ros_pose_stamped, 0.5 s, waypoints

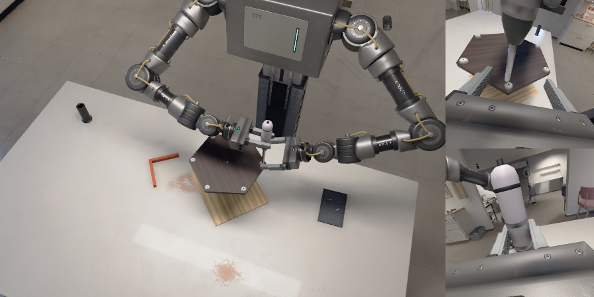R 416 99 358, -9 100 0, 100 9 1, 34. L 394 92 242, 16 -91 -38, -98 -18 0, 100. Base. Camera 1138 277 1402, -50 -24 -83, -40 92 -3
right_pose: {position: {x: 0.4162, y: 0.0992, z: 0.3585}, orientation: {x: -0.476, y: -0.523, z: -0.480, w: 0.519}}
right_gripper: {position: 0.0340}
left_pose: {position: {x: 0.3943, y: 0.0917, z: 0.2421}, orientation: {x: 0.638, y: -0.531, z: 0.428, w: 0.359}}
left_gripper: {position: 0.1004}
base: {forward: 0.0000, left: 0.0000, turn_left: 0.000}

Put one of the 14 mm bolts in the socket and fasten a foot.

right_pose: {position: {x: 0.4132, y: 0.0964, z: 0.3571}, orientation: {x: -0.476, y: -0.522, z: -0.481, w: 0.519}}
right_gripper: {position: 0.0000}
left_pose: {position: {x: 0.3941, y: 0.0916, z: 0.2421}, orientation: {x: 0.638, y: -0.530, z: 0.427, w: 0.359}}
